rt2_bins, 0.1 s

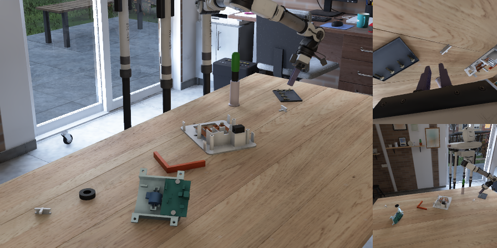R 685 -25 98, -18 -46 -87, 55 -78 30, 20. Base. Camera 1671 -1985 779, -57 73 -37, 79 62 0

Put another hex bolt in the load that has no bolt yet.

0 121 146 128 130 140 136 208 128 128 128
